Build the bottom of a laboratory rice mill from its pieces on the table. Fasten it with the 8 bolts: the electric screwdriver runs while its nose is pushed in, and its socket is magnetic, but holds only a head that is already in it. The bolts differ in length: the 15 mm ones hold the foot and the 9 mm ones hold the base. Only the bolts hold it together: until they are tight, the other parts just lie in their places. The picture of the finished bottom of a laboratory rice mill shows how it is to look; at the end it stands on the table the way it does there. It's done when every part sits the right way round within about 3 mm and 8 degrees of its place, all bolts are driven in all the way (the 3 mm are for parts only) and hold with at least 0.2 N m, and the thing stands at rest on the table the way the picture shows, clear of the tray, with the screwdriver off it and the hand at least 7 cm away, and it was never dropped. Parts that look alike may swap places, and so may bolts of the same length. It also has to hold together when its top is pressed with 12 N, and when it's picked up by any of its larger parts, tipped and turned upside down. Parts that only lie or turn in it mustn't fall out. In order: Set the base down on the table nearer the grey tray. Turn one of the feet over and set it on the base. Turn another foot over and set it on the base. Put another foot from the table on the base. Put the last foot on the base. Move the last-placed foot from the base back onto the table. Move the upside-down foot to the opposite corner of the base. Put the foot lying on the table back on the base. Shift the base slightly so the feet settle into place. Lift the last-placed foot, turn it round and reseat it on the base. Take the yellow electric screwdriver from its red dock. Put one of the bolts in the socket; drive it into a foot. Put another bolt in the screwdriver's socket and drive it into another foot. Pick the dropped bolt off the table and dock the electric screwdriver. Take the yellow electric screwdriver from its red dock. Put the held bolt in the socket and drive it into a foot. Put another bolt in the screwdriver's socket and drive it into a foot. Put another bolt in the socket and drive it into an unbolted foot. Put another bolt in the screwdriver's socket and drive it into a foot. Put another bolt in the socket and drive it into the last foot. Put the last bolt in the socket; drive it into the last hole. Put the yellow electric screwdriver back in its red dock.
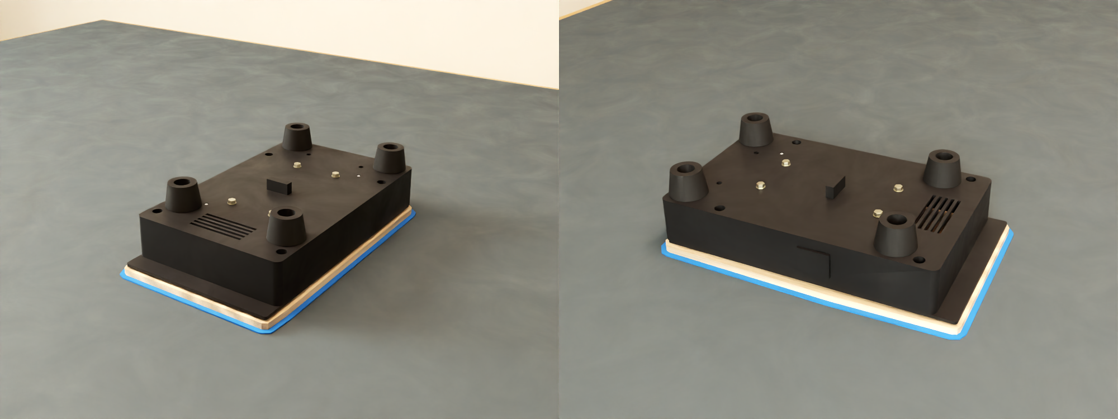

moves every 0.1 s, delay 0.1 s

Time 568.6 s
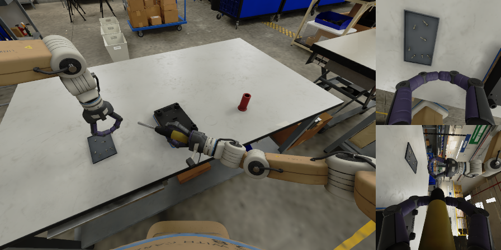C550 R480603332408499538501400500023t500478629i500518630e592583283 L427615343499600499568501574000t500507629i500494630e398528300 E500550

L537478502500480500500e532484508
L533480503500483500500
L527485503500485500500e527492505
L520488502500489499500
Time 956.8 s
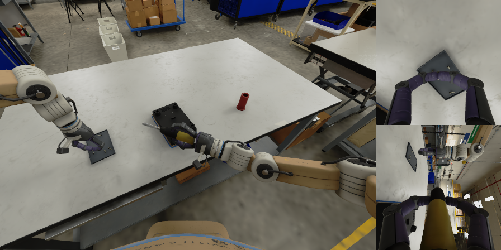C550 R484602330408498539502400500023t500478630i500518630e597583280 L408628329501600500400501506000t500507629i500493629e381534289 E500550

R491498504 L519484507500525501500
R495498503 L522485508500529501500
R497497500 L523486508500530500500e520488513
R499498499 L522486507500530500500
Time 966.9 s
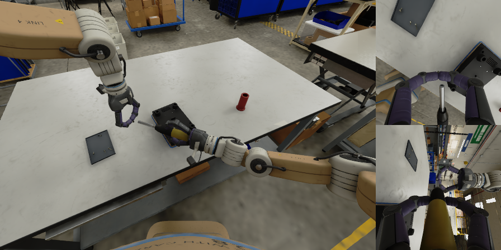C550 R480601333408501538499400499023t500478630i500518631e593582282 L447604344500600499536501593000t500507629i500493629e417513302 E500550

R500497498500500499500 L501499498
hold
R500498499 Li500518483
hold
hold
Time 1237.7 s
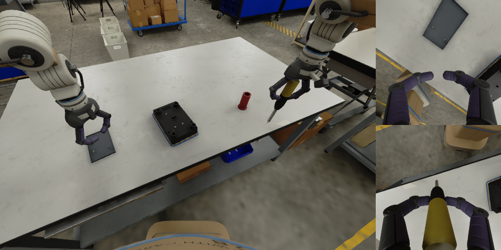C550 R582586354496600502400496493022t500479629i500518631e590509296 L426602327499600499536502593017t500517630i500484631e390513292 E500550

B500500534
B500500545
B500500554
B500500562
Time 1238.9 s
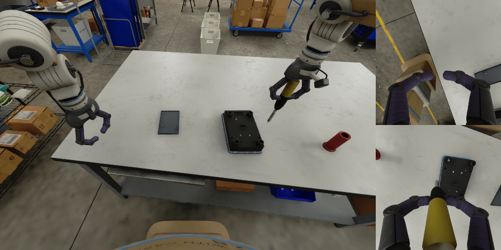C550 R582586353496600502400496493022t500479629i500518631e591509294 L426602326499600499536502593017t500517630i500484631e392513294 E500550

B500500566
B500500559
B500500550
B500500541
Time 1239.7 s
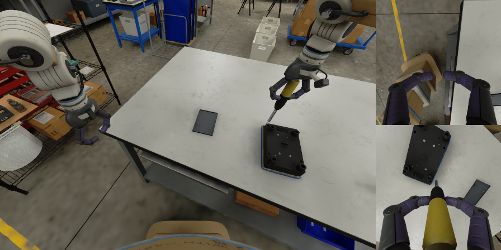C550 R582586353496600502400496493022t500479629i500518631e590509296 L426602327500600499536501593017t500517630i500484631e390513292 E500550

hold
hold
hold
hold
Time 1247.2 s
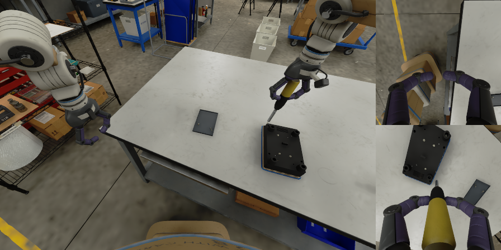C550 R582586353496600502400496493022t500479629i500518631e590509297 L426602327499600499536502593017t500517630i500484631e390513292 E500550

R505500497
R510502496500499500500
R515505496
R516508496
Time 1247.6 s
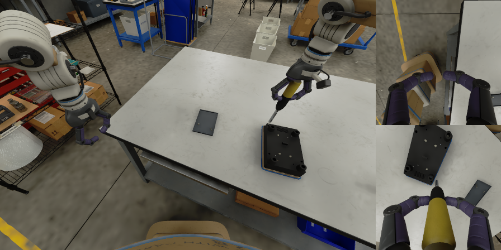C550 R584587353496600502400496493022t500479629i500518631e591509296 L426602327499600499536502593017t500517630i500484631e390513292 E500550

R512510497
R507509497500499499500
R502506498
R499503498
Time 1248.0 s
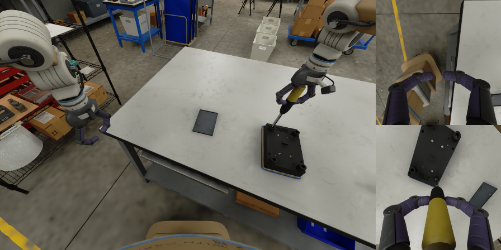C550 R589591353496600502400496492022t500479629i500518631e594512296 L426602327499600499536502593017t500517630i500484631e390513292 E500550

R499500498
hold
hold
hold
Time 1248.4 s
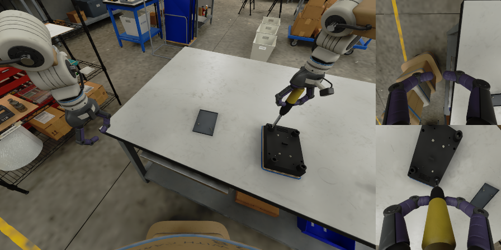C550 R589593353496600502400497491022t500479629i500518631e594513296 L426602327499600499536502593017t500517630i500484631e390513292 E500550

hold
hold
hold
hold
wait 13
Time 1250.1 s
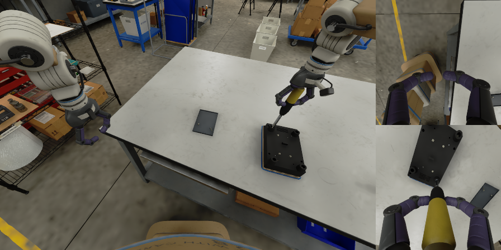C550 R589593353496600502400497491022t500479629i500518631e594513296 L426602327499600499536502593017t500517630i500484631e390513292 E500550

hold
hold
hold
Rt500519488
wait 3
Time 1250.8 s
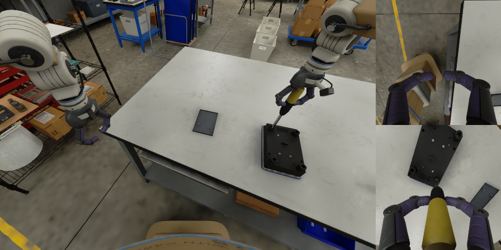C550 R589593353496600502400497491022t500479629i500518631e594513296 L426602327499600499536502593017t500517630i500484631e390513292 E500550

hold
hold
hold
hold
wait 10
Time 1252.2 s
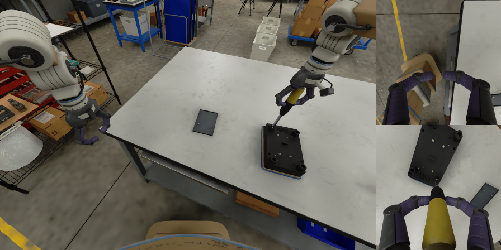C550 R589593353496600502400497491022t500479629i500518631e594513296 L426602327499600499536502593017t500517630i500484631e390513292 E500550

hold
hold
hold
hold
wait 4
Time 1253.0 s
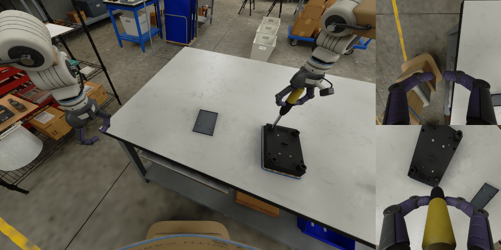C550 R589593353496600502400497491022t500479629i500518631e594513296 L426602327499600499536502593017t500517630i500484631e390513292 E500550

hold
hold
hold
hold
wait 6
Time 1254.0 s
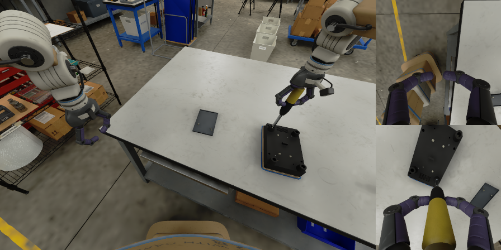C550 R589593353496600502400497491022t500479629i500518631e594513296 L426602327499600499536502593017t500517630i500484631e390513292 E500550

hold
hold
hold
hold
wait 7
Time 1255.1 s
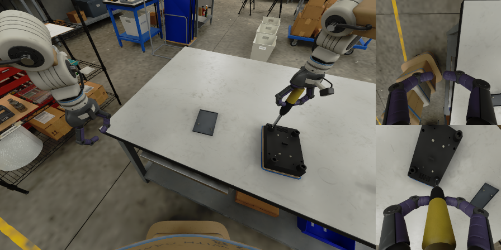C550 R589593353496600502400497491022t500479629i500518631e594513296 L426602327499600499536502593017t500517630i500484631e390513292 E500550

hold
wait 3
R500499498
R500500498
R500500498
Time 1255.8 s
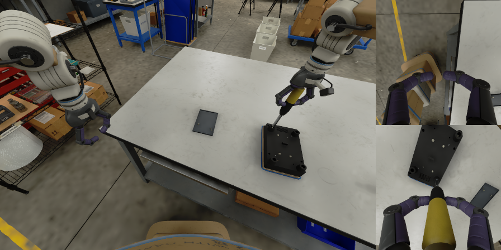C550 R589593353496600502400497491022t500479629i500518631e594513296 L426602327499600499536502593017t500517630i500484631e390513292 E500550

R500500498
R499501498
R499501498
R499501498
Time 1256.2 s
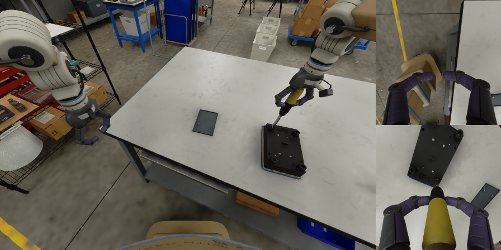C550 R589594353496600502400497491022t500479629i500518631e594513297 L426602327499600499536502593017t500517630i500484631e390513292 E500550

R500501498
R500501498
R500501497
R500501497
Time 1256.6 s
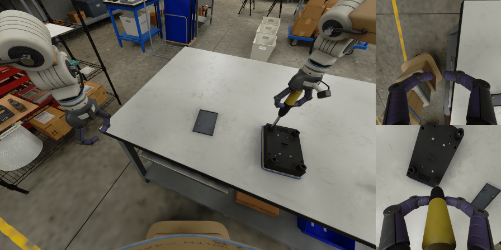C550 R589595353496600502400497491022t500479629i500518631e594514297 L426602327499600499536502593017t500517630i500484631e390513292 E500550

R500502498
R499503498
R500497498t500519489
hold
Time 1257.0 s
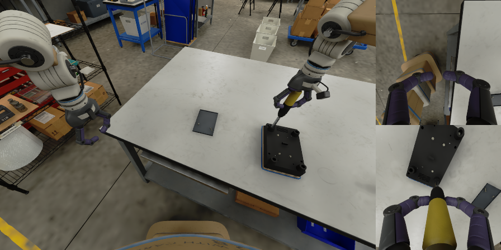C550 R589596353497600502400497491022t500479629i500518631e594515297 L426602327499600499536502593017t500517630i500484631e390513292 E500550

hold
hold
R499498497
hold
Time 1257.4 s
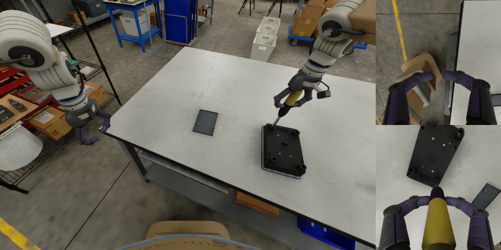C550 R589596353496600502400497491022t500479629i500518631e594514297 L426602327499600499536502593017t500517630i500484631e390513292 E500550

R500500498
R500503498
R499504497
R500505497
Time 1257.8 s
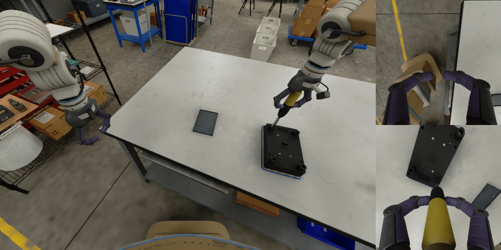C550 R589597353496600502400497491022t500479629i500518631e594515297 L426602327499600499536502593017t500517630i500484631e390513292 E500550

R500506498
hold
R500504498
R500505498
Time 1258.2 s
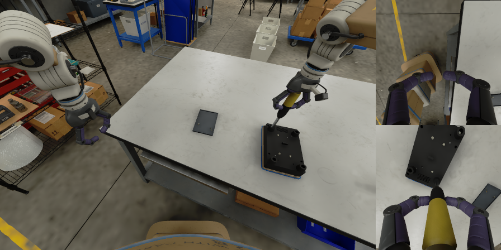C550 R589598353496600502400497492022t500479629i500518630e594516297 L426602327499600499536502593017t500517630i500484631e390513292 E500550

R500505498
R501506498i500471480
hold
hold
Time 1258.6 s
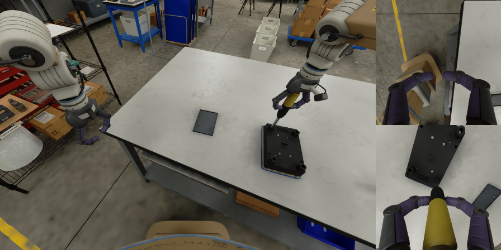C550 R589598354497600502400497492023t500479629i500518630e594516298 L426602327499600499536501593017t500517630i500484631e391513292 E500550

hold
R500506497
hold
R501506498
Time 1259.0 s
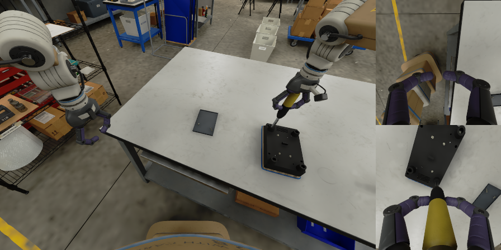C550 R589598354497600502400497492023t500479628i500518630e595516298 L426602327499600499536502593017t500517630i500484631e391513292 E500550

R501506498
hold
R501506497t500518490
hold
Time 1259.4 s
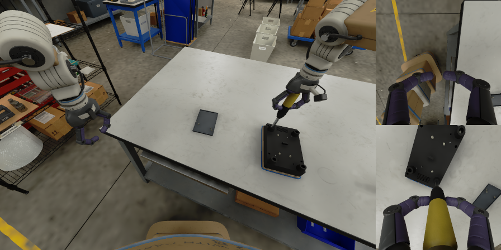C550 R589598354497600502400497492023t500479628i500518630e595516298 L426602327499600499536502593017t500517630i500484631e391513292 E500550

hold
R501506498
hold
R500506497
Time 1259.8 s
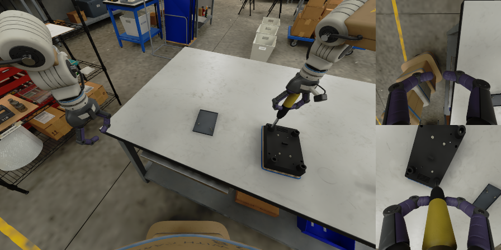C550 R589598354497600502400497492023t500479628i500518630e595516298 L426602327499600499536502593017t500517630i500484631e391513292 E500550

hold
R501506498
R501506498
hold
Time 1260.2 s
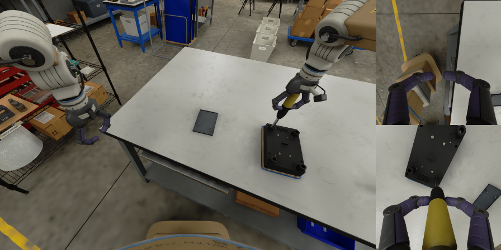C550 R589599354497600502400497492023t500479628i500518630e595516298 L426602327499600499536502593017t500517630i500484631e391513292 E500550

R501507497
hold
hold
hold
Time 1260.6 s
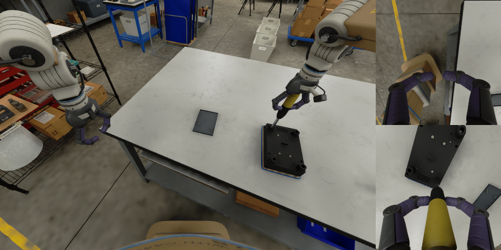C550 R590599354497600502400497492023t500479628i500518630e595516298 L426602327499600499536501593017t500517630i500484631e391513292 E500550

hold
hold
hold
hold
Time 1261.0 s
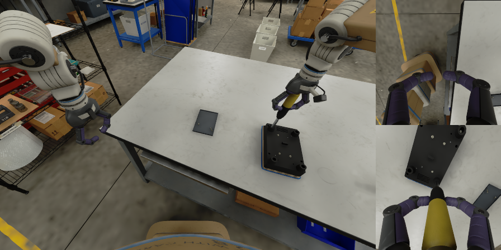C550 R589599354497600502400497492023t500479628i500518630e595517298 L426602327499600499536502593017t500517630i500484631e391513292 E500550

hold
R500506497
hold
R501507498
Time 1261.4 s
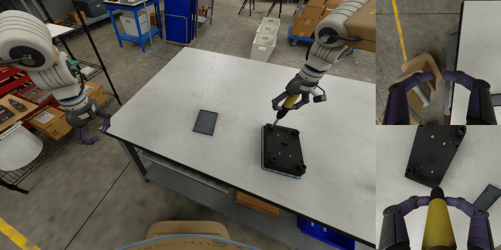C550 R589599354497600502400497492023t500479628i500518630e595517298 L426602327499600499536502593017t500517630i500484631e391513292 E500550

R501506498
hold
hold
R501507497
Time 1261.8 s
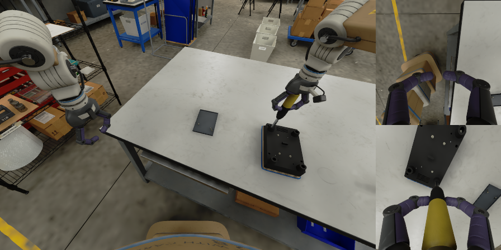C550 R589599354497600502400497492023t500479628i500518630e595517298 L426602327500600499536502593017t500517630i500484631e391513292 E500550

hold
R501506497
hold
hold
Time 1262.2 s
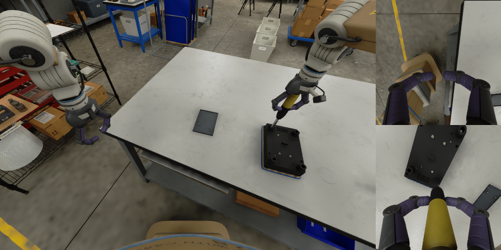C550 R590599354497600502400497491023t500479628i500518630e595517298 L426602327500600499536501593017t500517630i500484631e391513292 E500550

hold
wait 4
R501507498t500513494i500479489
Rt500503499i500494498
Rt500498500i500500501
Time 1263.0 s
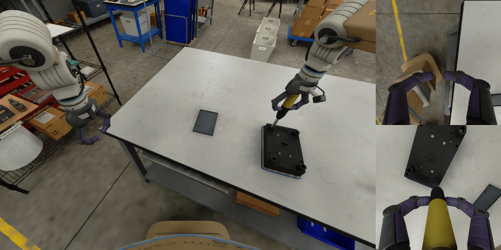C550 R589600354497600502400497491023t500479628i500518629e595517298 L426602327500600499536501593017t500517630i500484631e391513292 E500550

Rt500496501i500503501
Rt500493501i500508501
R500502497t500492502i500510501
Rt500496501
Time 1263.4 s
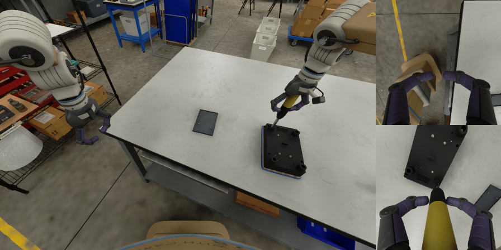C550 R589601353497600502400497492034t500473629i500523630e595517298 L426602327499600499536502593017t500517630i500484631e390513292 E500550

Rt500500501i500503500
hold
Ri500499500
Rt500507500i500495500
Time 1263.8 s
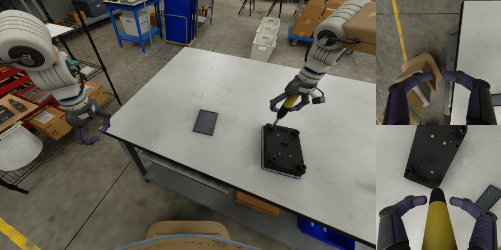C550 R589601353497600502400497492041t500471630i500529630e595517298 L426602327499600499536502593017t500517630i500484631e390513292 E500550

Rt500506500
Ri500495500
Rt500497500i500495500
Ri500495500
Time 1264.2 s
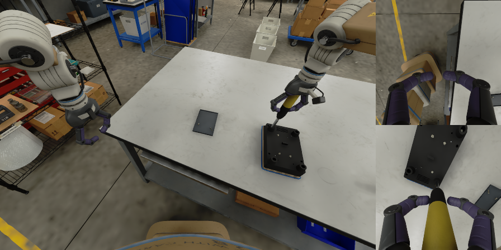C550 R589601353497600502400497492030t500476630i500523630e595517298 L426602327499600499536502593017t500517630i500484631e390513292 E500550

Ri500495500
Ri500495500
Rt500504499i500496498
Rt500511496i500487493
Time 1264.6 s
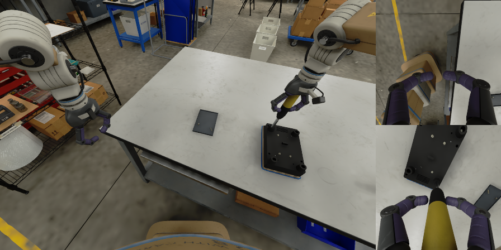C550 R589601353496600502400497492029t500473630i500519631e595517298 L426602327499600499536502593017t500517630i500484631e390513292 E500550

Rt500517492i500477485
Rt500519490i500472480
Ri500473481
Rt500520490i500471480
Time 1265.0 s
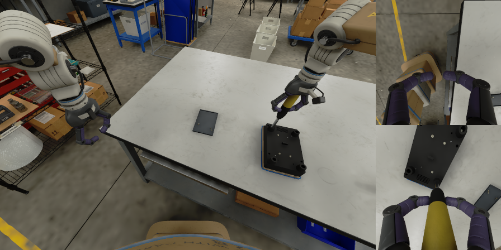C550 R589601353496600502400497492024t500478629i500518630e595517298 L426602327499600499536502593017t500517630i500484631e390513292 E500550

hold
hold
Rt500519489i500470479
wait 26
Ri500470480
hold
hold
hold
hold
hold
hold
hold
hold
hold
hold
hold
hold
hold
hold
hold
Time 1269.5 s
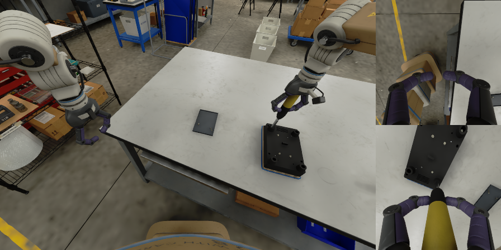C550 R589601353497600502400497492024t500478629i500518630e595517298 L426602327499600499536502593017t500517630i500484631e390513292 E500550

hold
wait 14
R500500498499500500500
R500499498498500500500
R500497498
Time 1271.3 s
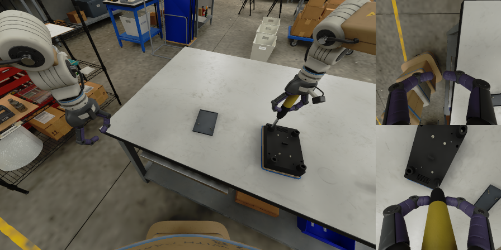C550 R589600353497600501400497492024t500478629i500518630e594517298 L426602327499600499536502593017t500517630i500484631e390513292 E500550

R500494498
R500489497499500501500
R500481497t500520488
R498476495t500520487
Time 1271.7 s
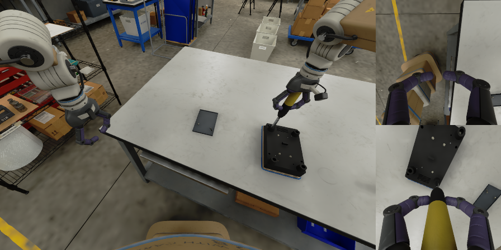C550 R589598353496600500400496492023t500478630i500518631e592517298 L426602327499600498536502593017t500517630i500484631e390513291 E500550

R495474492
R490474487
R485474482
R484478481e503481491
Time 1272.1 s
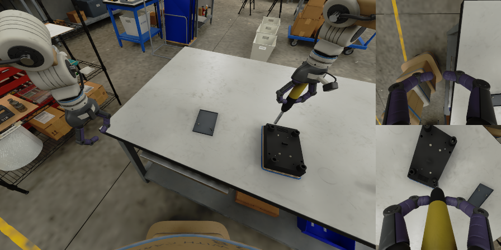C550 R587587350496600500400496492023t500478630i500518631e593510296 L426602327499600499536502593017t500517630i500484631e390513292 E500550

R487484484
R491490490
hold
R499498498
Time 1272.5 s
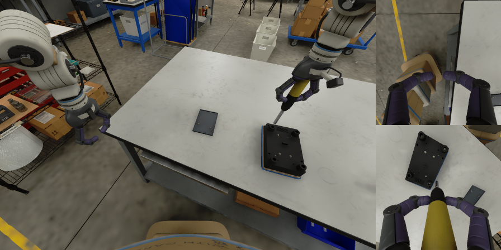C550 R582581346496600500400496492023t500478630i500518631e596504292 L426601327499600499536502593017t500517630i500484631e390513292 E500550

hold
hold
B500500498
B500500492
B500500482
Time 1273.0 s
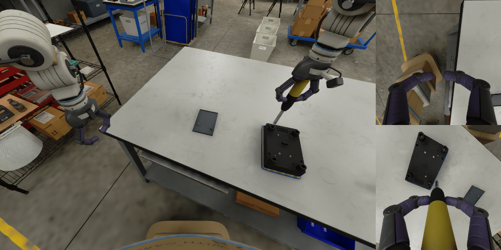C550 R582581345496600500400496492023t500478630i500518631e595504292 L426601327499600499536502593017t500517630i500484631e390513292 E500550

B500500471
B500500461
B500500451
B500500443
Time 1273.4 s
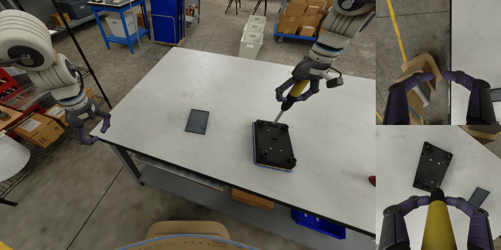C550 R582581345496600499400496492023t500478630i500518631e596504292 L426601327499600499536502593017t500517630i500484631e390513292 E500550

B500500436
B500500430
B500499424
B500499422
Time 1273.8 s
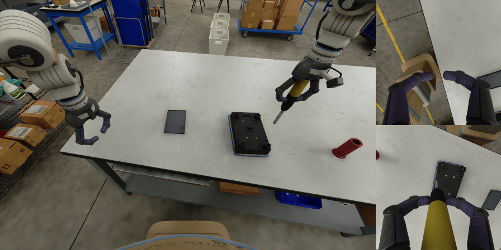C550 R582581345496600500400496492023t500478630i500518631e596504292 L426601327499600498536502593017t500517630i500484631e390513292 E500550

B499500419
B499500420
R499498497500500499500 B500500423
B500500427
